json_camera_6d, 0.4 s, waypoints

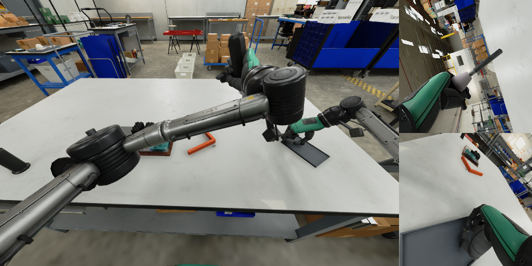R 396 47 578, -1 72 69, -96 -21 20, 3, tips 18 34 106, 18 62 107, 6 43 73, -10 40 64, -22 39 58. L 65 -156 378, -67 -25 70, -66 64 -40, 0, tips 15 -62 116, 21 -47 118, 3 -28 113, -9 -36 73, -23 -36 70. Base. Head 2 29. Camera 432, -1 -73 -69
{"right": {"position": [0.396, 0.047, 0.578], "rotation": [-0.289, 0.660, -0.693, -0.957, -0.209, 0.199], "gripper": 0.003, "thumb": [0.018, 0.034, 0.106], "index": [0.018, 0.062, 0.107], "middle": [0.006, 0.043, 0.073], "ring": [-0.010, 0.040, 0.064], "little": [-0.022, 0.039, 0.058]}, "left": {"position": [0.065, -0.156, 0.378], "rotation": [0.346, 0.728, 0.592, -0.659, 0.638, -0.399], "gripper": 0.000, "thumb": [0.015, -0.062, 0.116], "index": [0.021, -0.047, 0.118], "middle": [0.003, -0.028, 0.113], "ring": [-0.009, -0.036, 0.073], "little": [-0.023, -0.036, 0.070]}, "base": [0.000, 0.000, 0.000], "head": [0.027, 0.505]}

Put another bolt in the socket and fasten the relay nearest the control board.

{"right": {"position": [0.395, 0.035, 0.567], "rotation": [-0.289, 0.661, -0.693, -0.957, -0.209, 0.200], "gripper": 0.001, "thumb": [0.018, 0.035, 0.106], "index": [0.018, 0.060, 0.107], "middle": [0.006, 0.043, 0.072], "ring": [-0.010, 0.040, 0.064], "little": [-0.021, 0.039, 0.057]}, "left": {"position": [0.065, -0.156, 0.377], "rotation": [0.351, 0.729, 0.588, -0.658, 0.639, -0.399], "gripper": 0.001, "thumb": [0.027, -0.075, 0.107], "index": [0.019, -0.036, 0.112], "middle": [0.003, -0.027, 0.111], "ring": [-0.009, -0.039, 0.065], "little": [-0.021, -0.039, 0.059]}, "base": [0.000, 0.000, 0.000], "head": [0.027, 0.505]}
